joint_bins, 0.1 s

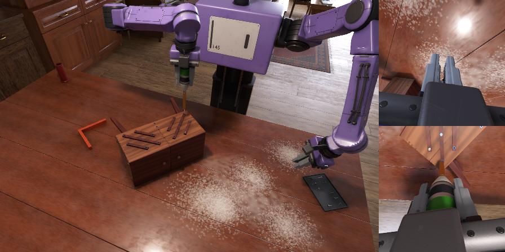R joints 99 40 99 118 -34 -124 108, 396 -93 319, 0 0 -100, 26 -97 0, 37. L joints 135 26 -15 100 28 -56 92, 428 364 116, -13 -39 -91, 88 37 -28, 10. Torso joints 766. Base. Camera 1066 182 785, -68 -25 -69, -38 93 3

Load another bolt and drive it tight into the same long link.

128 128 128 128 128 128 128 73 121 125 123 123 126 134 131 28 128 128 128 128
